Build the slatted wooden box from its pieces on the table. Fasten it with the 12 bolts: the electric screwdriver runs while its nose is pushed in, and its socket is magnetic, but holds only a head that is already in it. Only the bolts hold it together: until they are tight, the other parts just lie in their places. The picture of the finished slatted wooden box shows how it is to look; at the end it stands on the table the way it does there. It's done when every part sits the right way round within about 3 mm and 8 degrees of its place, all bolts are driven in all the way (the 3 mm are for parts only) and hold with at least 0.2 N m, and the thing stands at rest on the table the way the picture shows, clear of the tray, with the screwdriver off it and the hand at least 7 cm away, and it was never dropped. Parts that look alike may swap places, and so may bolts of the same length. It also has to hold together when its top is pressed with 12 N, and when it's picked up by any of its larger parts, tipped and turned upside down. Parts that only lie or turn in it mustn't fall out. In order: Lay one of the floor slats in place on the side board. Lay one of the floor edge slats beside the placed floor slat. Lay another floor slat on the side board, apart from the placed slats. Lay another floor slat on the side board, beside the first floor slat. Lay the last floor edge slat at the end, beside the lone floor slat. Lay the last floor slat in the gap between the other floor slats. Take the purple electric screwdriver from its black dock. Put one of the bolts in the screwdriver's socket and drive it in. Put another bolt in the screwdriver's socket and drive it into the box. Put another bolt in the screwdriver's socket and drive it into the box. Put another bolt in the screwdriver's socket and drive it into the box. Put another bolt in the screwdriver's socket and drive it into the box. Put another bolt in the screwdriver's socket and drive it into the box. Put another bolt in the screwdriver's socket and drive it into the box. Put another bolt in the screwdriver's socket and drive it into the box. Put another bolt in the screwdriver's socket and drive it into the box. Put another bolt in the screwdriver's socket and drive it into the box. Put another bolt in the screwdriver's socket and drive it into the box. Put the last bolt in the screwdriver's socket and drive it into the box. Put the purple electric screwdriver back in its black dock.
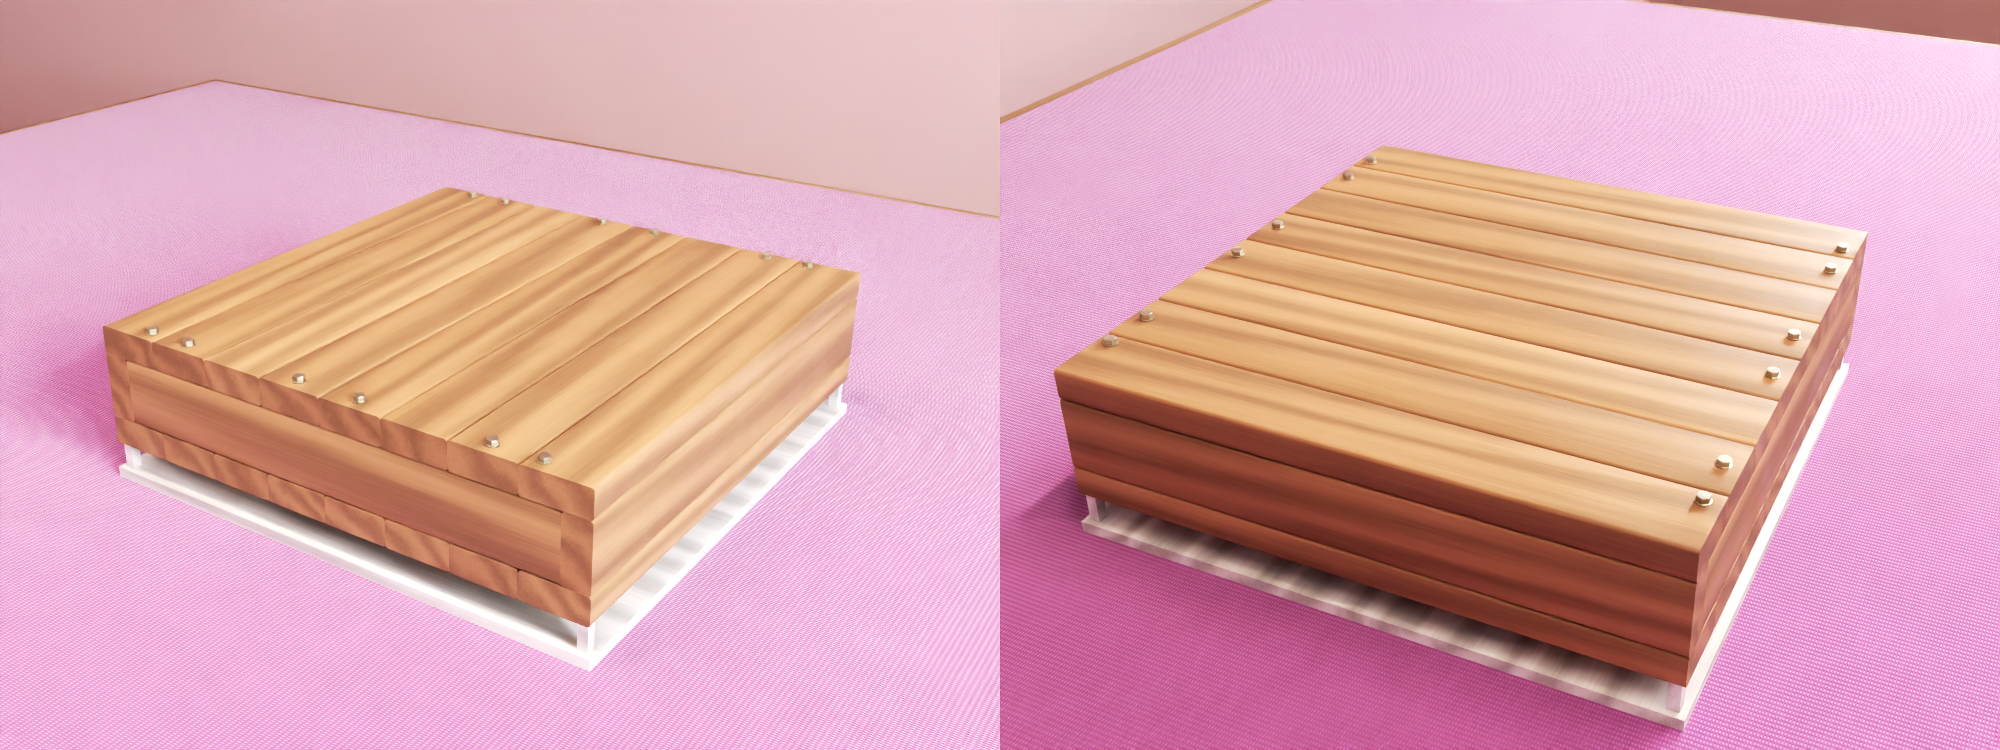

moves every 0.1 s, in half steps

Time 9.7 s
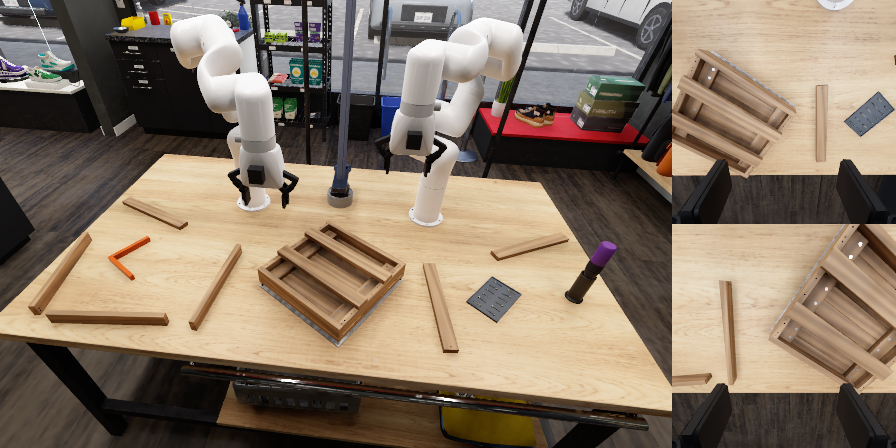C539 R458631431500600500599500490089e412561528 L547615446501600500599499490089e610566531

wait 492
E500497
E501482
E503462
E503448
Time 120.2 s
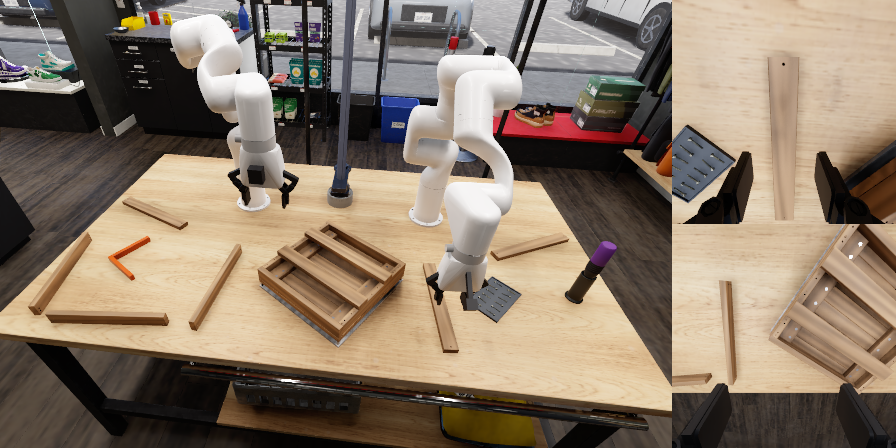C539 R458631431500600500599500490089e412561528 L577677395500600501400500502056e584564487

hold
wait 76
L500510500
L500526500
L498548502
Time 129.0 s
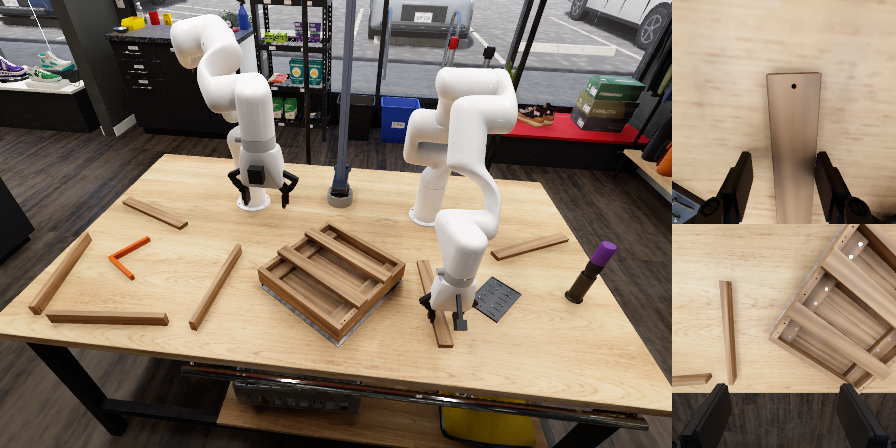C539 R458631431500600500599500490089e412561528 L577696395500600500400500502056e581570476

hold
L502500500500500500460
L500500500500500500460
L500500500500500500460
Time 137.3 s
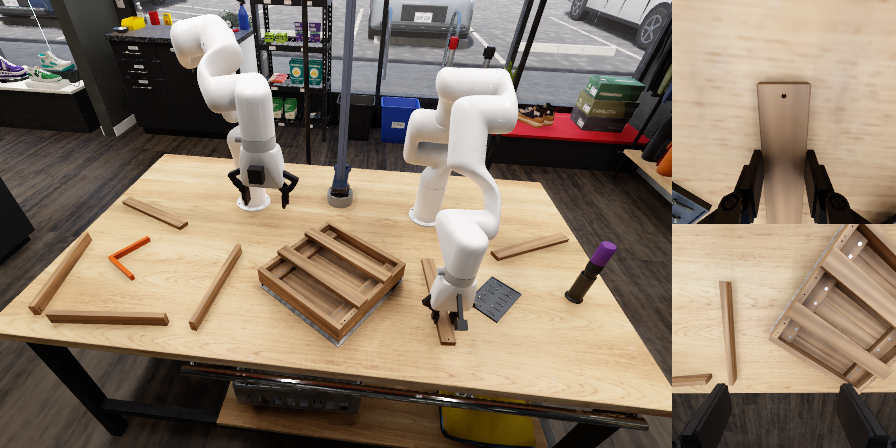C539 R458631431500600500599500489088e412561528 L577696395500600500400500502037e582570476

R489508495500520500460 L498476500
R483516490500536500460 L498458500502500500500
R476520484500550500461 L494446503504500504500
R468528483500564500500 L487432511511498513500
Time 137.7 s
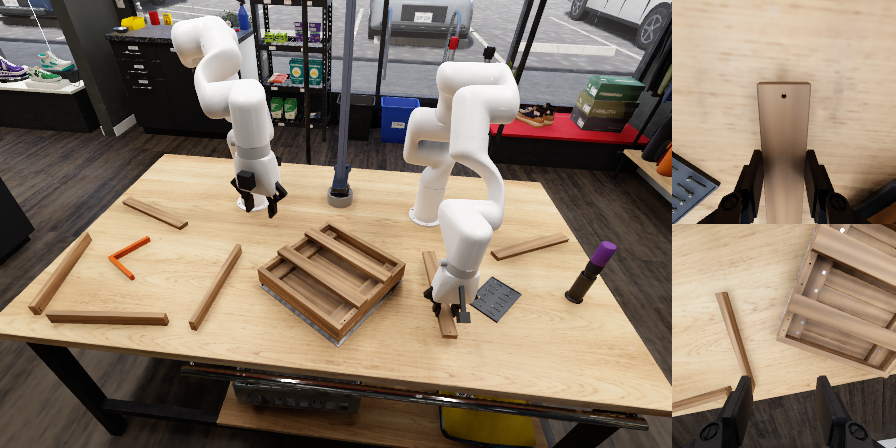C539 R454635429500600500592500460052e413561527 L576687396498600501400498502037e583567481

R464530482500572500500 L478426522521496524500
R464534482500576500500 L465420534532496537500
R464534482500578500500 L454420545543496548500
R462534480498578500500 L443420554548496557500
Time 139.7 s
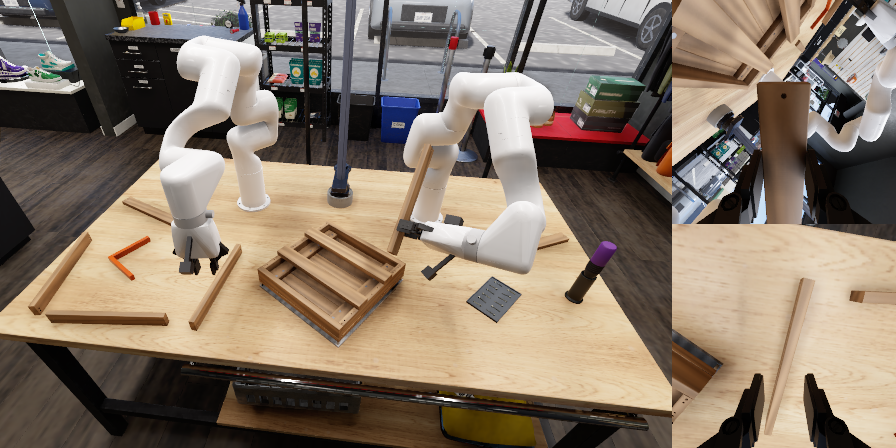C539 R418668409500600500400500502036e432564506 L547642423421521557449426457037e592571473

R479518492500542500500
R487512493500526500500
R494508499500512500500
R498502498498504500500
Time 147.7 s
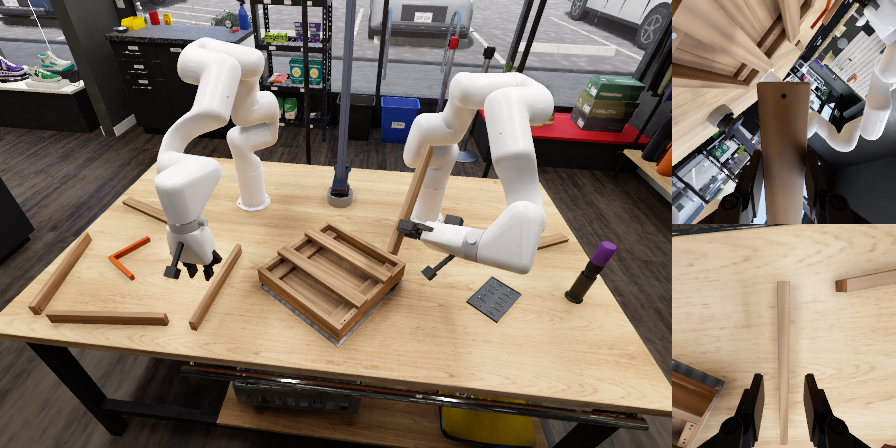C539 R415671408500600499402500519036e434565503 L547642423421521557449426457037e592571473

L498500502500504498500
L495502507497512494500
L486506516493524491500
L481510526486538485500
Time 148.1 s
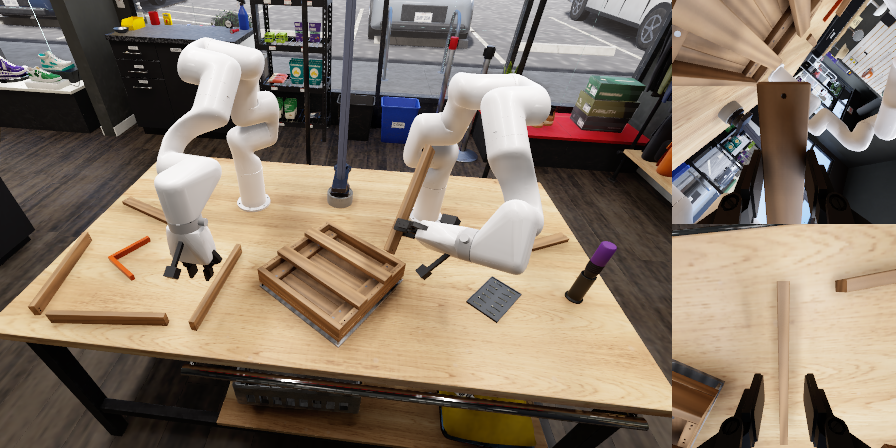C539 R415671408500600499402500519036e434565503 L546643425426525563443427463037e591572473

L473512535478550480500
L468514540472560479500
L468516540468566479500
L468516540466568481500
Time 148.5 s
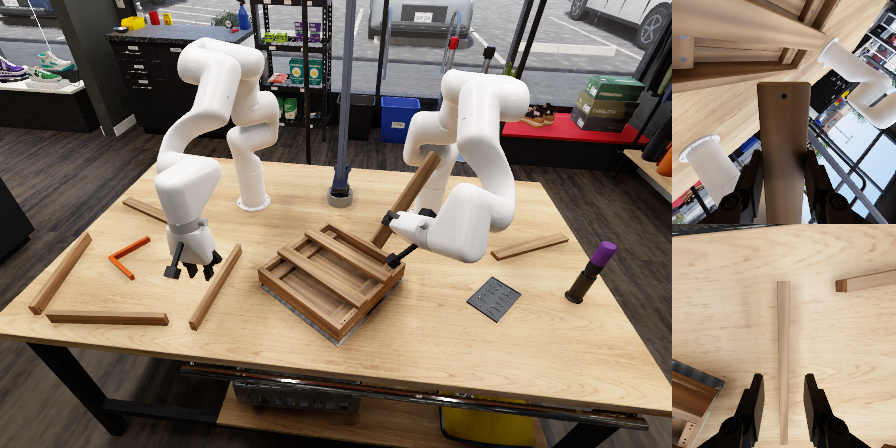C539 R415671408500600499402500519036e434565503 L540647433466549580426434510037e584571473

L470516539462568486500
L470518541461566490500
L468518542459566496500
L464516542460568500500
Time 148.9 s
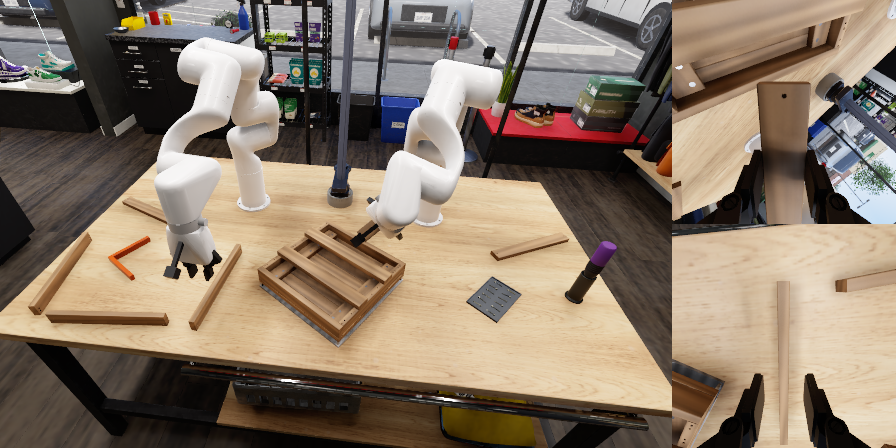C539 R415671408500600499402500519036e434565503 L534650441505571570440446559037e578568481

L464516542460570506500
L464518540461568510500
L466518536461566516500
L464516538464568520500
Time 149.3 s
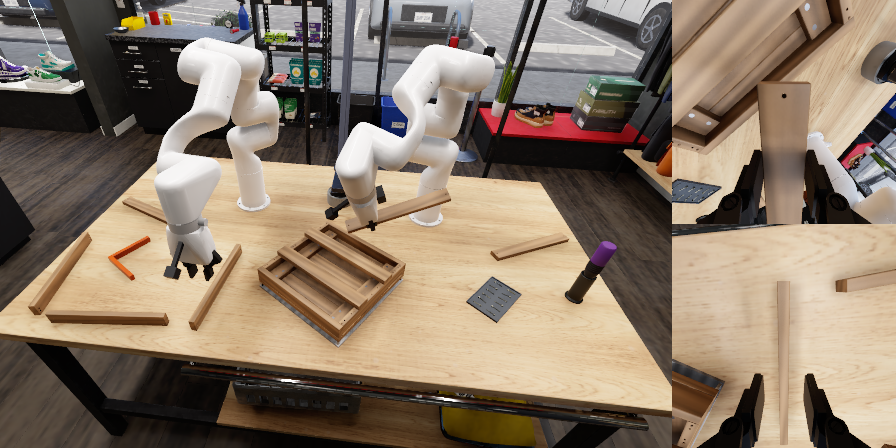C539 R415671408500600499402500519036e434565503 L526654449525588540482463591037e577563496

L464514538466568524500
L466516538471564527500
L462516540475564531500
L462516538479564532500
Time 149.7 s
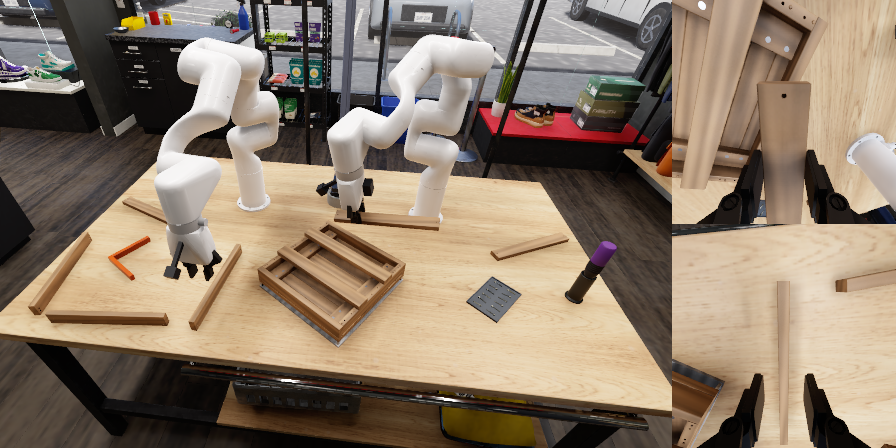C539 R415671408500600499402500519036e434565503 L518657457518598512532483593037e583560513

L462522536483560532500
L469532529489550527500
L478538522494534521500
L486540516495522515500
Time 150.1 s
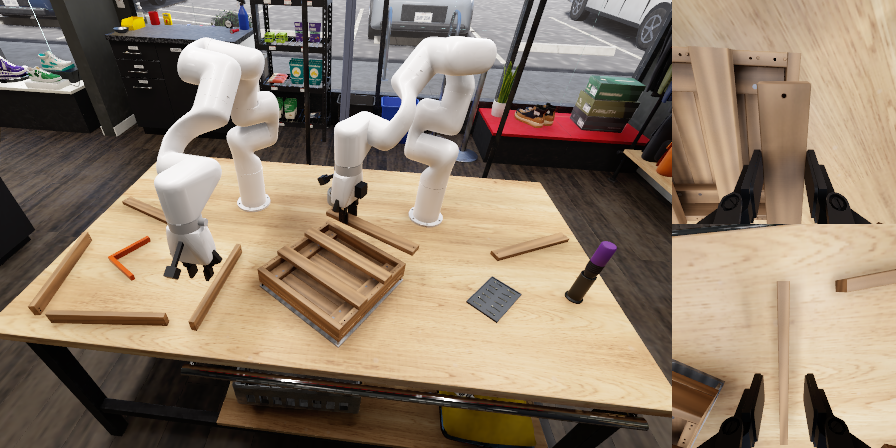C539 R415671408500600499402500519036e434565503 L512664463503600501562497578037e588560522

L493536507497510508500
L498528502500504504500
L500516500
hold
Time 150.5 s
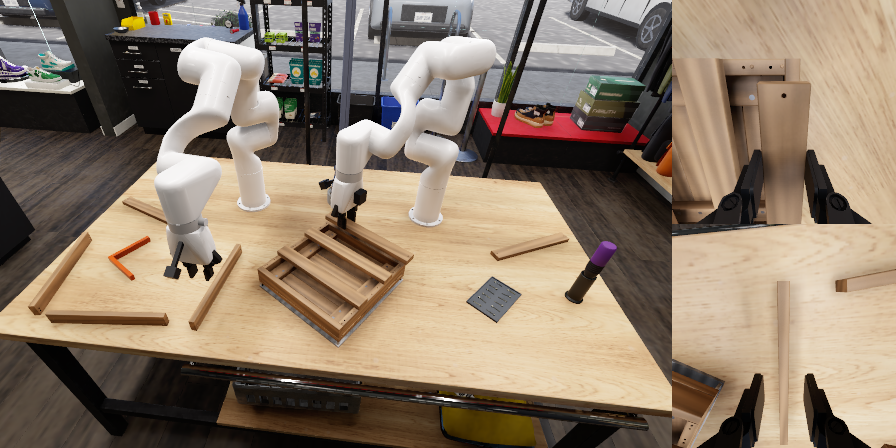C539 R415671408500600499402500519036e434565503 L511669463500600501565499576037e587560520

L500500500498500500500
hold
hold
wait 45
L498500498
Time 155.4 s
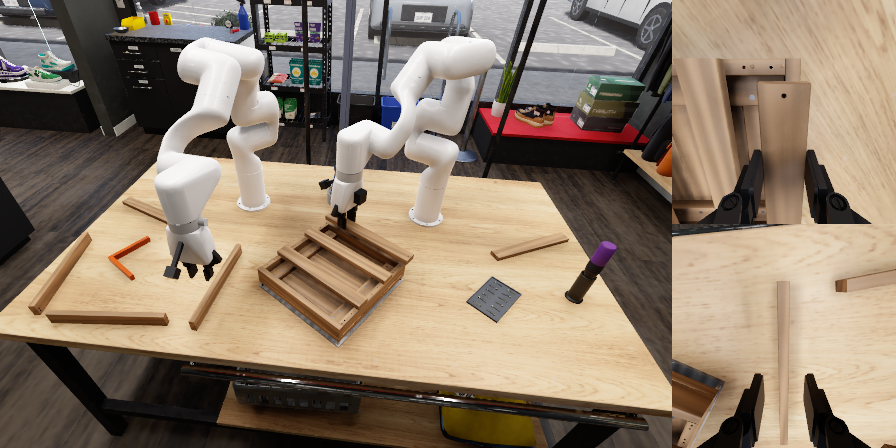C539 R415671408500600499402500519036e434565503 L511669463500600500565500576037e587560521

L491502495
L481504492
L468506487500498500500
L462510486
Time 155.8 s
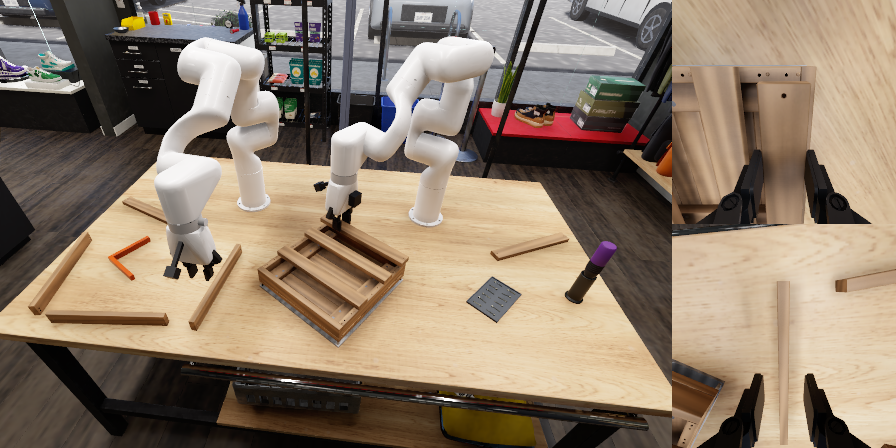C539 R415671408500600499402500519036e434565503 L507670461500600501564500576037e585560517

L466514485
L475518489
L485518490
L493516495
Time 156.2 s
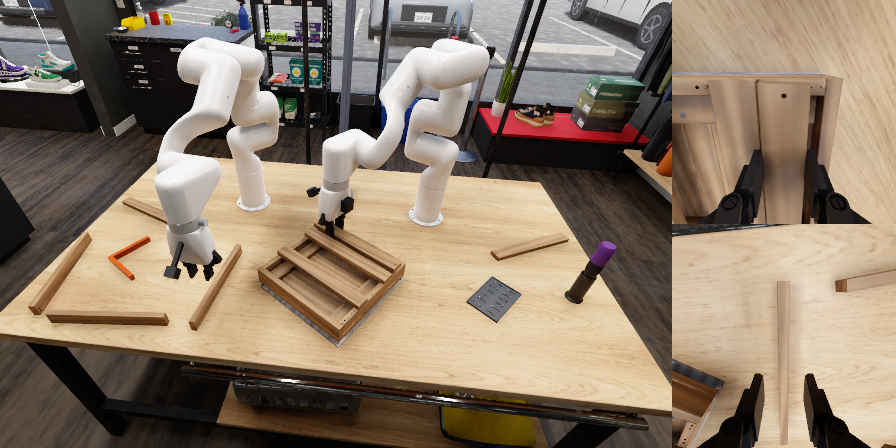C539 R415671408500600499402500519036e434565503 L502674459500600501565499576037e580560509

L496510496
L500506498
hold
hold
hold
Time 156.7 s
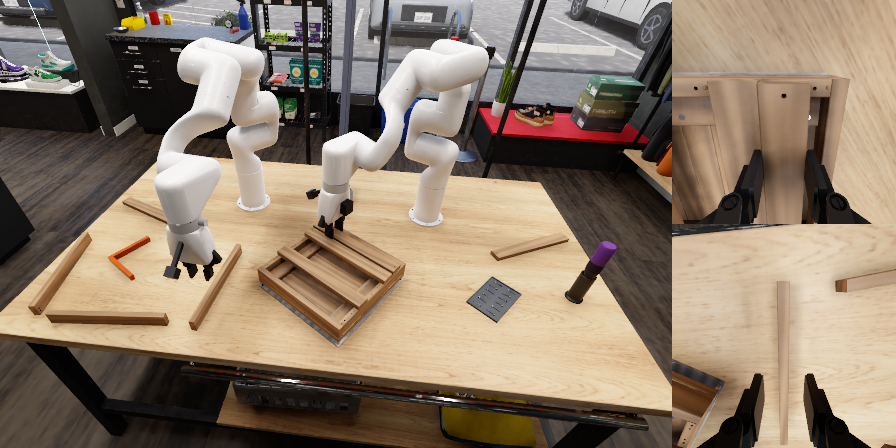C539 R415671408500600499402500519036e434565503 L502675459500600501565500576037e579561508

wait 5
L498500500
hold
L496500502
hold
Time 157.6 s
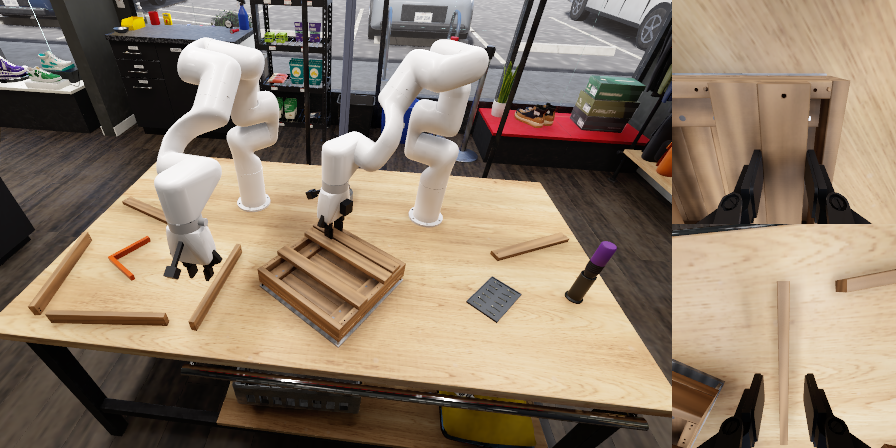C539 R415671408500600499402500519036e434565503 L501675459500600501565500576037e579561508

hold
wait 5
L500500500500500500514
L500500500500500502509
hold
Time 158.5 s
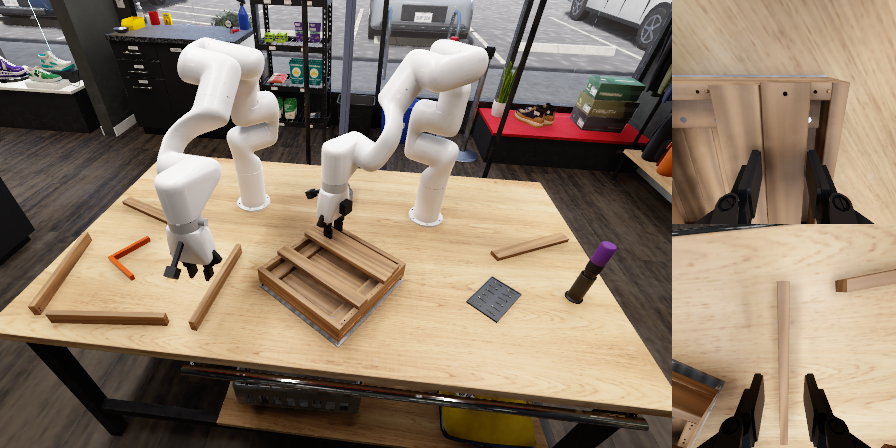C539 R415671408500600499402500519036e434565503 L501675459500600501565500576041e579561508

L502500500
hold
hold
hold
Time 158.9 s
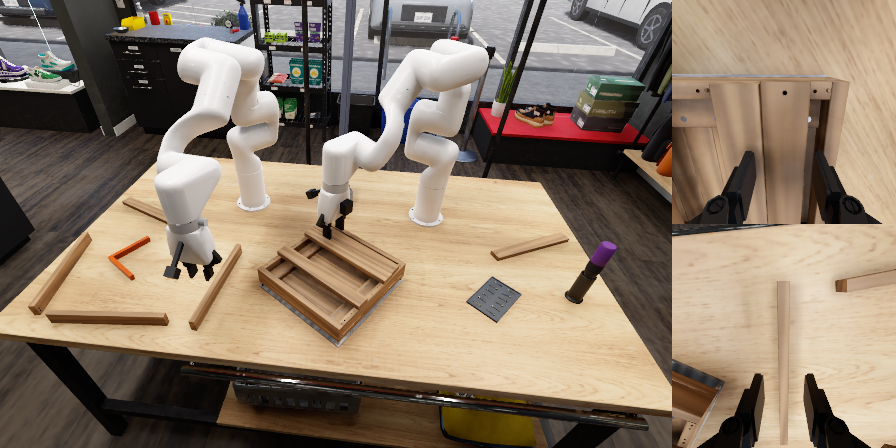C539 R415671408500600499402500519036e434565503 L501675459499600501565500576051e579561508

L500500500500500498505
hold
L500500500500500500500
hold
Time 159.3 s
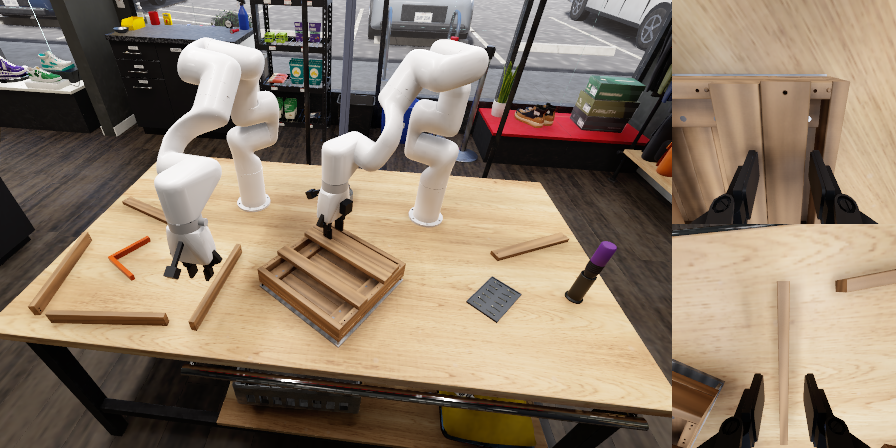C539 R415671408500600499402500519036e434565503 L501675459500600501565500576046e579561508

hold
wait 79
L500498500
L500492500
L504488498500500500460
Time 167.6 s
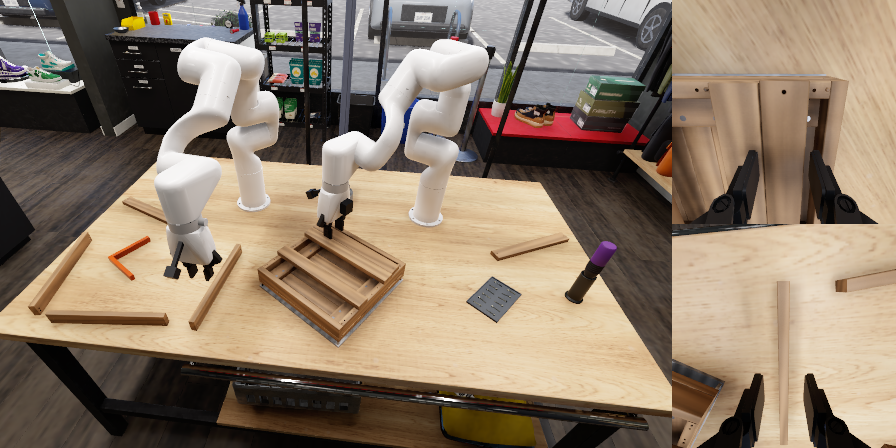C539 R415671408500600499402500519036e434565503 L502675459499600501565500576046e579561509

L509484491500500500460
L520488484500500500460
L530494475500500500462
L537502472
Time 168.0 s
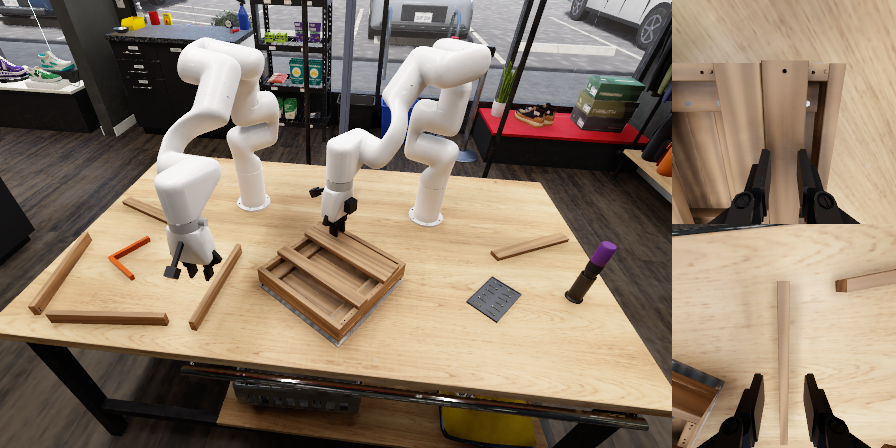C539 R415671408500600499402500519036e434565503 L505672456499600501565500576020e581560511

L539502468
L539502468498500498500
L539506470
L531504473
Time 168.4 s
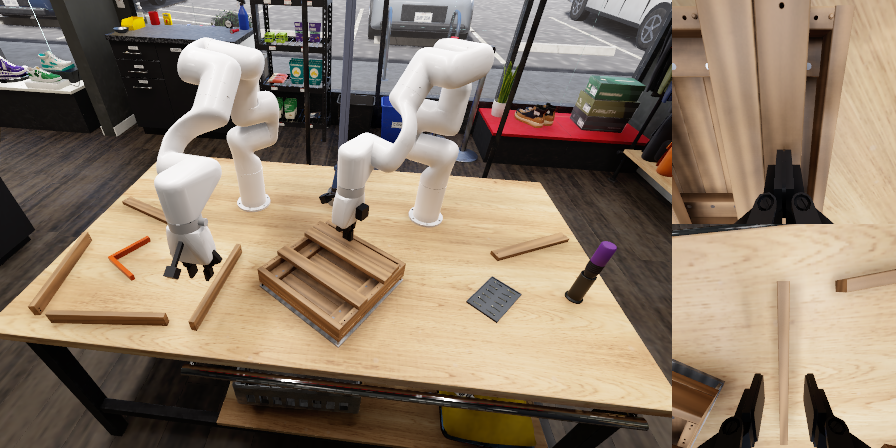C539 R415671408500600499402500519036e434565503 L513673449500600500565500576000e582560511

L524502477
L511502489
L506500495
hold
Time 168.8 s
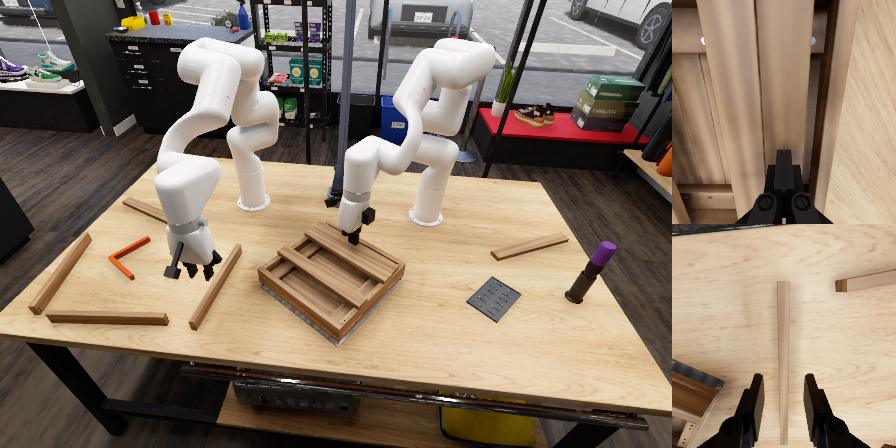C539 R415671408500600499402500519036e434565503 L517674446500600500565500576000e583560511

hold
hold
L500500500
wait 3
L500502500
L500504500
L500508500
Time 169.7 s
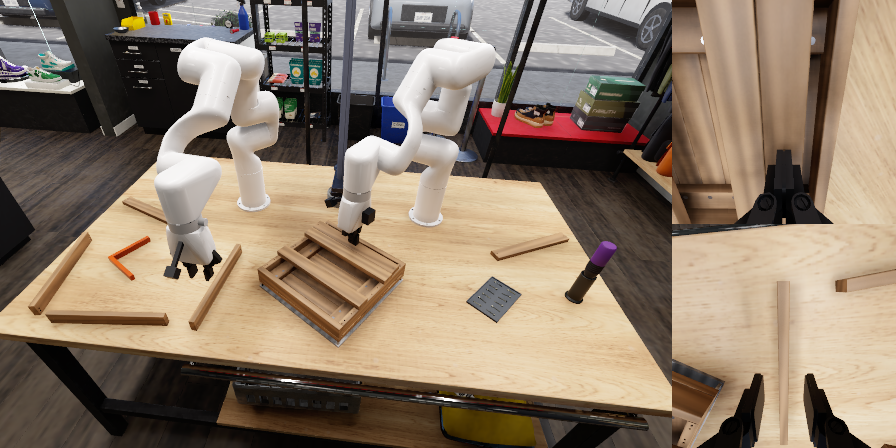C539 R415671408500600499402500519036e434565503 L517674446500600500565500576000e583560511

L500508500
L500508500
L500506500
L500506500
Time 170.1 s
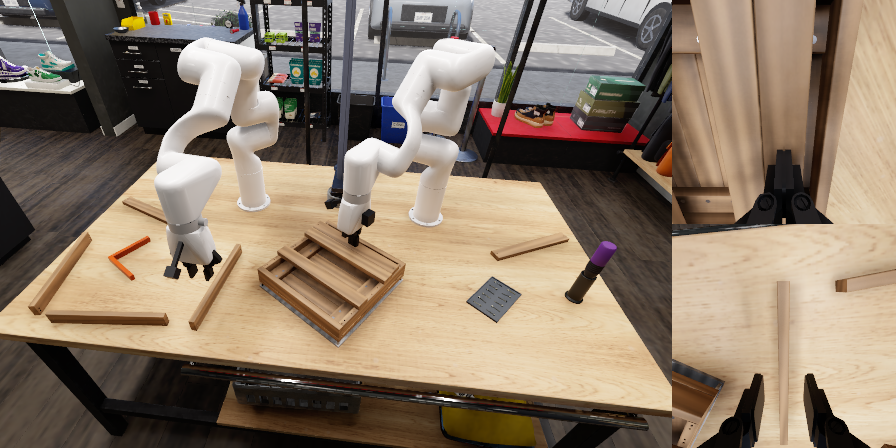C539 R415671408500600499402500519036e434565503 L517675446500600500565500576000e582560510

L500500500
hold
hold
hold
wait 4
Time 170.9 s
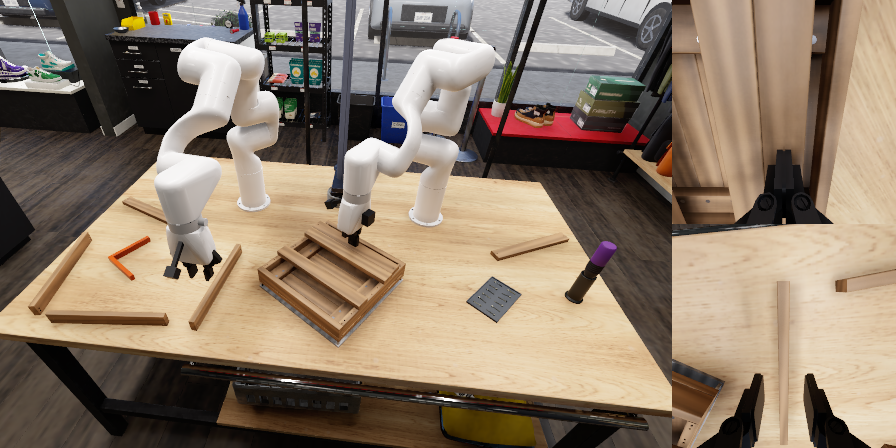C539 R415671408500600499402500519036e434565503 L516675446500600500565500576000e582560510

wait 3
L500504500
L500508500
hold
L502508500
L502508498
L504510496
L504510498
hold
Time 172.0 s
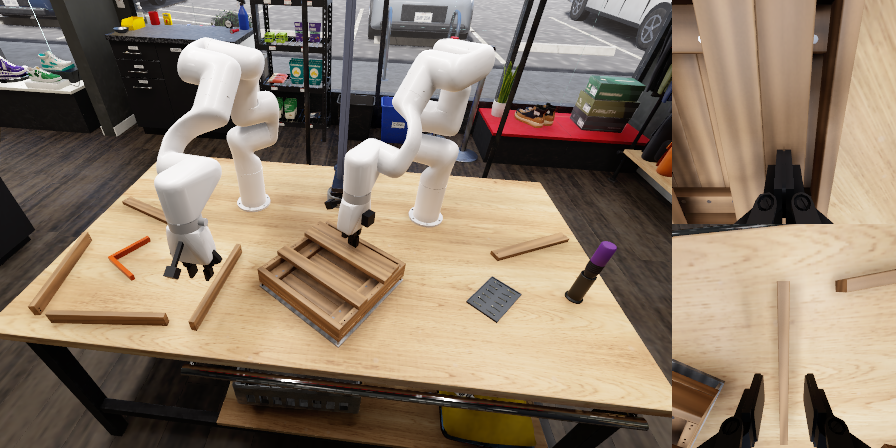C539 R415671408500600499402500519036e434565503 L516675446500600500565500576000e582560510

L504510502
L502510502
L500510500
hold
L502510498
hold
hold
L502510500
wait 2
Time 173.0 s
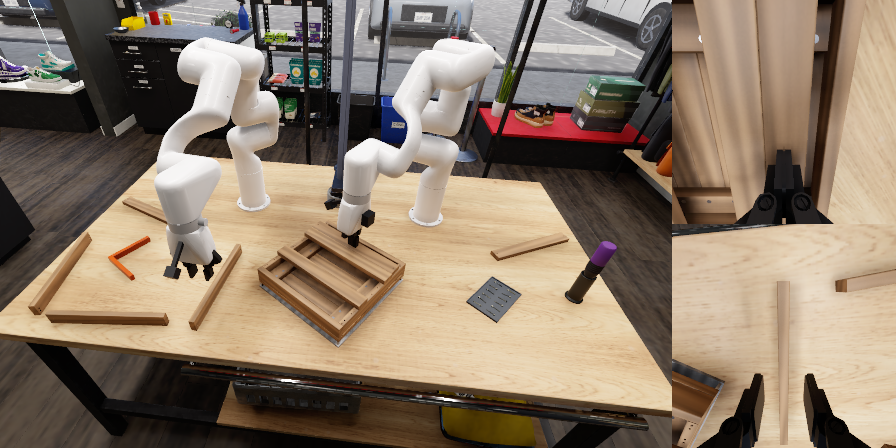C539 R415671408500600499402500519036e434565503 L516675446500600500565500576000e582560509

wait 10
L498508502
L493506509
L482502516
L470500525
L469496527
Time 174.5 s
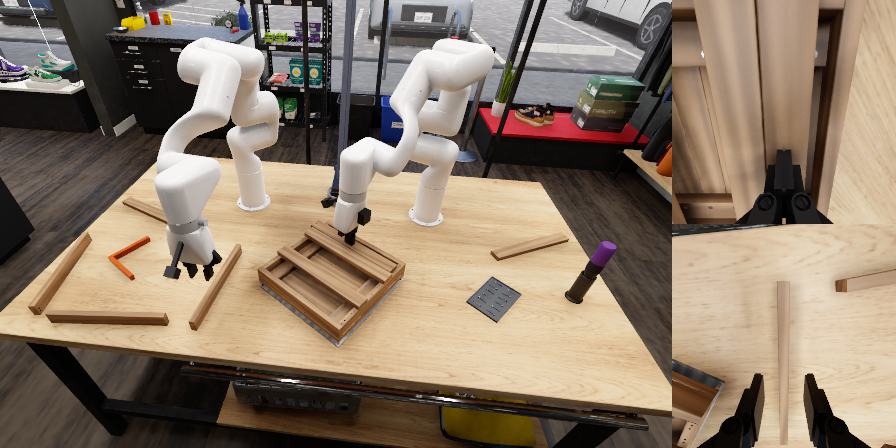C539 R415671408500600499402500519036e434565503 L513675448500600500565500576000e581560509

L465492528
L469490527
L470490525
L471490527
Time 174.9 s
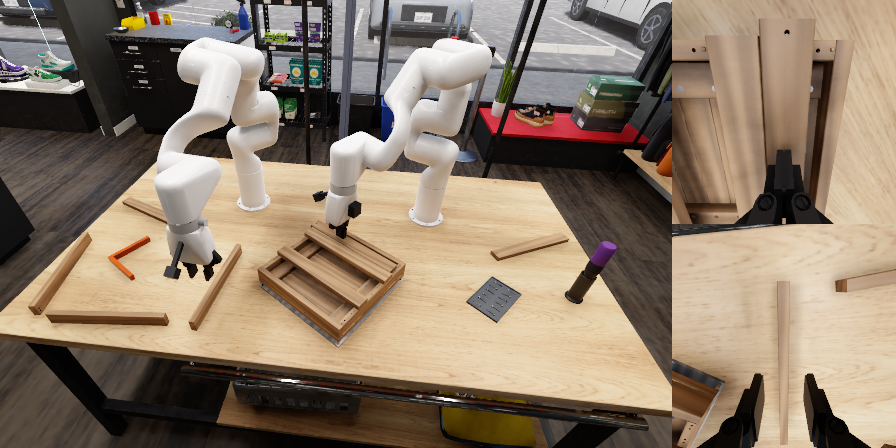C539 R415671408500600499402500519036e434565503 L507673454500600500565500576000e581560510

L468490523
L472492519
L483496512
L493498507
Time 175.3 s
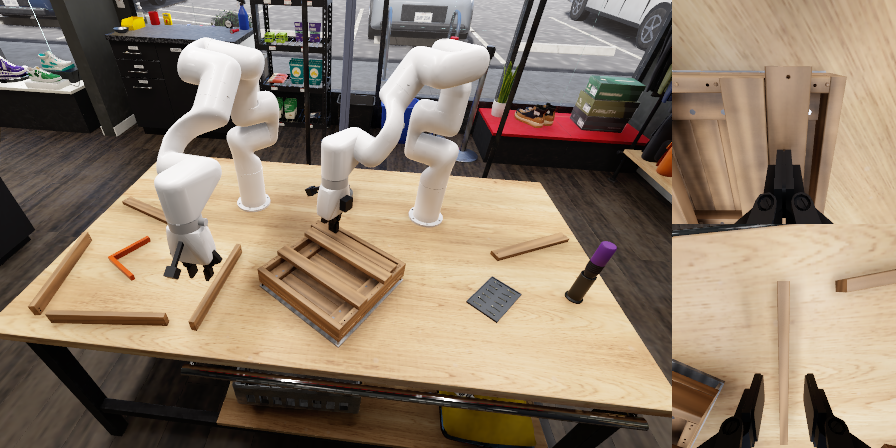C539 R415671408500600499402500519036e434565503 L502672458500600500565500576000e580560509

hold
hold
hold
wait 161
L504504498
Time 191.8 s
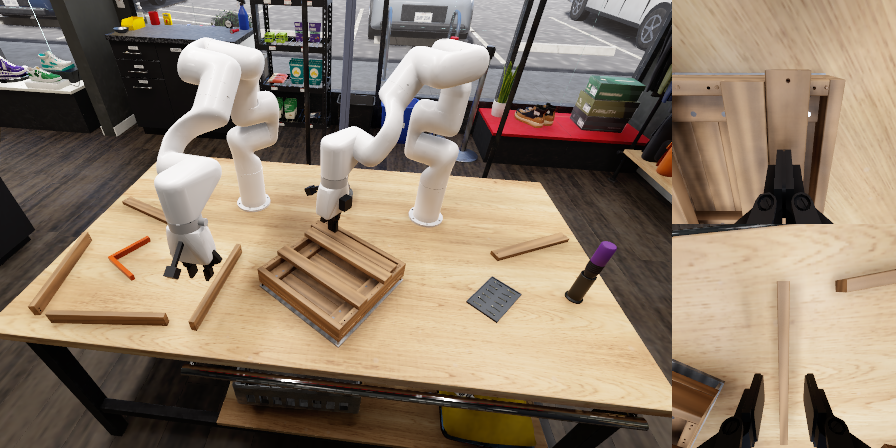C539 R415671408500600499402500519036e434565503 L501672459500600500565500576000e580560510

L510508495
L515512494
L515512494
L512508495
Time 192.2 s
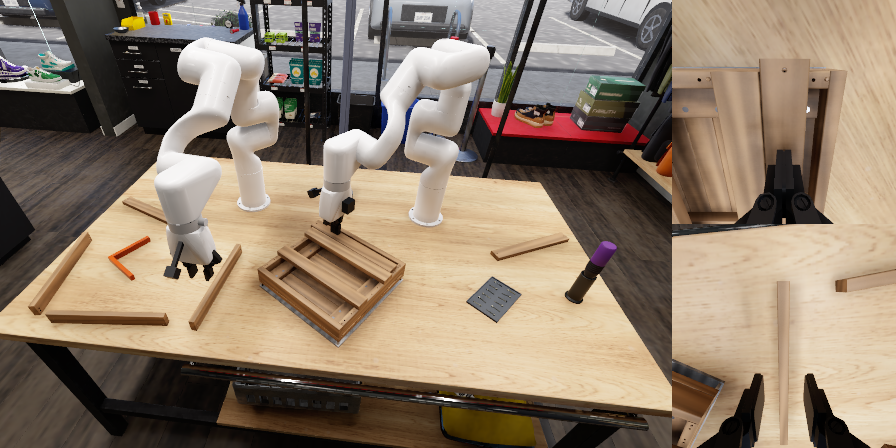C539 R415671408500600499402500519036e434565503 L503673458500600500565500576000e580560510

hold
hold
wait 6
L500502500
L500506502
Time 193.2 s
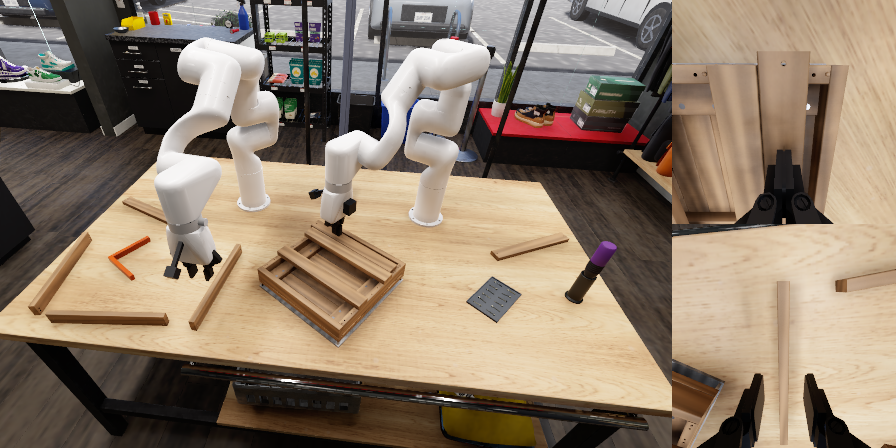C539 R415671408500600499402500519036e434565503 L504674457500600500565500576000e580560509

L500508502
L500506502
L498504500
L500500500
hold
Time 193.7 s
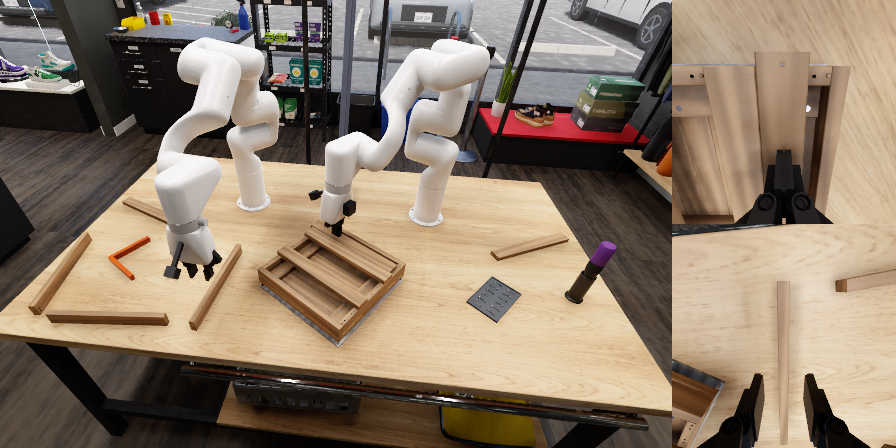C539 R415671408500600499402500519036e434565503 L504675457500600500565500576000e580561509

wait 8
L500502502
L502504504
L505506506
L507504509
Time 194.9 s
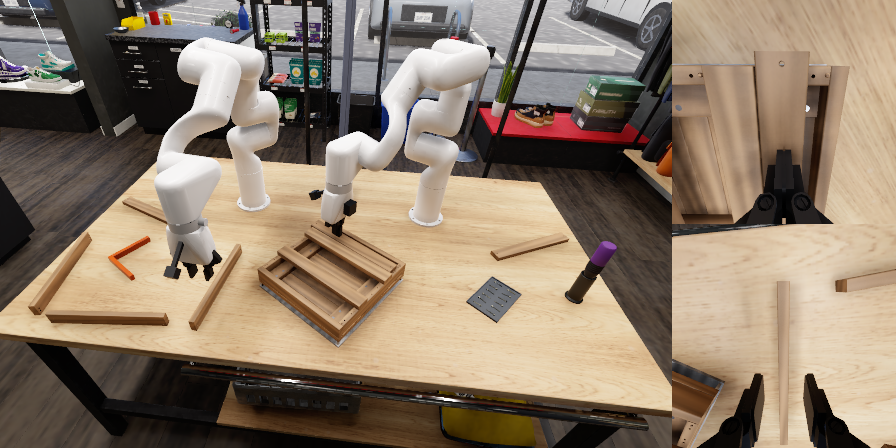C539 R415671408500600499402500519036e434565503 L504675458500600499565501576000e580560509

L509504513
L509504513
L509502511
L507500507
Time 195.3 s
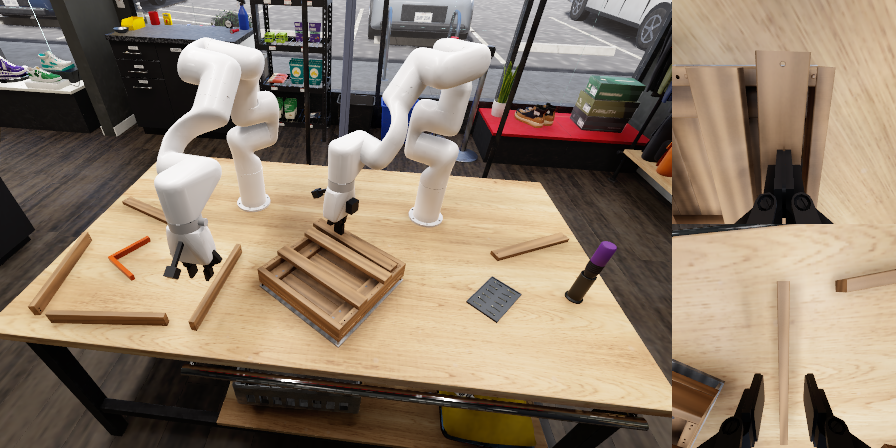C539 R415671408500600499402500519036e434565503 L506675460500600500565500576000e581560512

L504496504
L502488502
L500482500500500500540
L498482498500500500540
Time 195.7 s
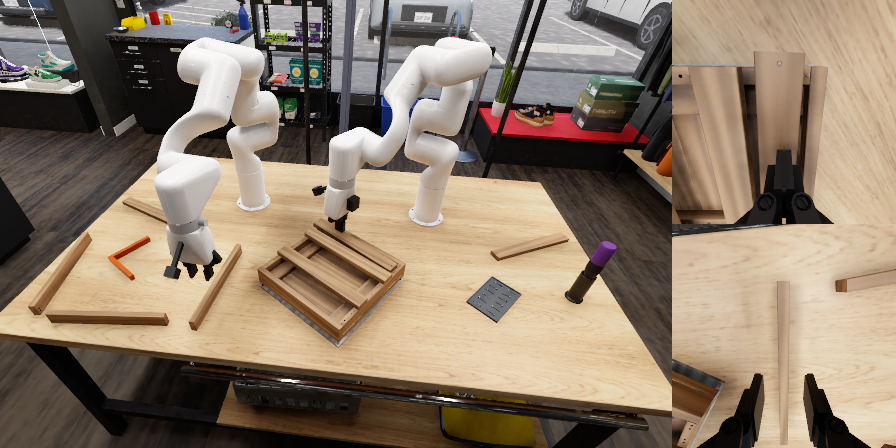C539 R415671408500600499402500519036e434565503 L506673460500600500565500576001e582560514

L500486498500500500540
L500488500500500500538
L500488500
L500488500
